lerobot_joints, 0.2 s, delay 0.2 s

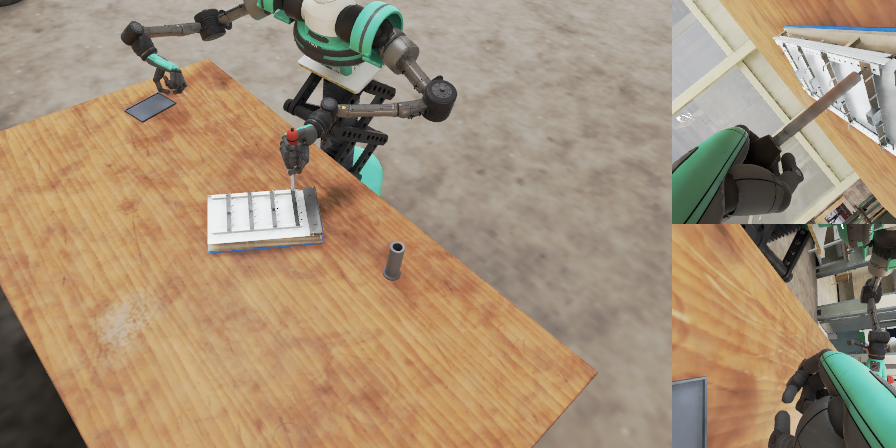R joints 54 47 -19 79 101 -104 -125, 548 -282 75, 39 39 -83, -69 72 1, 2, tips 18 35 106, 18 60 108, 6 43 74, -10 40 66, -22 39 60. L joints 57 74 -52 122 0 -53 -12, 624 348 172, 71 70 -12, -68 72 17, 0, tips 35 -64 103, 20 -38 67, 6 -36 67, -9 -32 62, -22 -31 61. Torso joints 153. Base. Camera 1405 1048 1115, -55 -39 -74, -63 77 6
{"right_j1.pos": 54.0, "right_j2.pos": 46.7, "right_j3.pos": -18.7, "right_j4.pos": 79.0, "right_j5.pos": 101.4, "right_j6.pos": -104.3, "right_j7.pos": -125.4, "right_grip.pos": 2, "right_thumb_x.pos": 17.6, "right_thumb_y.pos": 34.9, "right_thumb_z.pos": 106.2, "right_index_x.pos": 18.4, "right_index_y.pos": 59.5, "right_index_z.pos": 107.6, "right_middle_x.pos": 6.3, "right_middle_y.pos": 43.3, "right_middle_z.pos": 74.3, "right_ring_x.pos": -10.1, "right_ring_y.pos": 40.1, "right_ring_z.pos": 65.9, "right_little_x.pos": -21.7, "right_little_y.pos": 38.6, "right_little_z.pos": 59.8, "left_j1.pos": 56.9, "left_j2.pos": 73.8, "left_j3.pos": -51.8, "left_j4.pos": 122.5, "left_j5.pos": -0.3, "left_j6.pos": -52.6, "left_j7.pos": -12.1, "left_grip.pos": 0, "left_thumb_x.pos": 35.2, "left_thumb_y.pos": -64.1, "left_thumb_z.pos": 102.7, "left_index_x.pos": 20.1, "left_index_y.pos": -38.0, "left_index_z.pos": 67.2, "left_middle_x.pos": 5.6, "left_middle_y.pos": -36.4, "left_middle_z.pos": 67.3, "left_ring_x.pos": -9.5, "left_ring_y.pos": -32.4, "left_ring_z.pos": 62.5, "left_little_x.pos": -21.9, "left_little_y.pos": -31.1, "left_little_z.pos": 60.6, "t1.pos": 153.1, "forward.pos": 0.0, "left.pos": 0.0, "turn_left.pos": 0.0}

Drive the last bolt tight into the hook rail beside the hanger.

{"right_j1.pos": 53.9, "right_j2.pos": 46.7, "right_j3.pos": -18.7, "right_j4.pos": 79.1, "right_j5.pos": 101.4, "right_j6.pos": -104.3, "right_j7.pos": -125.4, "right_grip.pos": 1, "right_thumb_x.pos": 17.6, "right_thumb_y.pos": 35.5, "right_thumb_z.pos": 106.3, "right_index_x.pos": 18.3, "right_index_y.pos": 59.7, "right_index_z.pos": 107.6, "right_middle_x.pos": 6.3, "right_middle_y.pos": 43.3, "right_middle_z.pos": 74.4, "right_ring_x.pos": -10.1, "right_ring_y.pos": 40.1, "right_ring_z.pos": 66.0, "right_little_x.pos": -21.5, "right_little_y.pos": 39.1, "right_little_z.pos": 59.4, "left_j1.pos": 56.4, "left_j2.pos": 73.7, "left_j3.pos": -51.9, "left_j4.pos": 122.5, "left_j5.pos": -0.8, "left_j6.pos": -52.6, "left_j7.pos": -11.6, "left_grip.pos": 0, "left_thumb_x.pos": 34.7, "left_thumb_y.pos": -65.3, "left_thumb_z.pos": 102.1, "left_index_x.pos": 20.1, "left_index_y.pos": -46.0, "left_index_z.pos": 56.3, "left_middle_x.pos": 5.1, "left_middle_y.pos": -46.5, "left_middle_z.pos": 59.7, "left_ring_x.pos": -10.3, "left_ring_y.pos": -43.4, "left_ring_z.pos": 57.5, "left_little_x.pos": -21.2, "left_little_y.pos": -39.1, "left_little_z.pos": 47.9, "t1.pos": 153.2, "forward.pos": 0.1, "left.pos": 0.1, "turn_left.pos": 0.0}
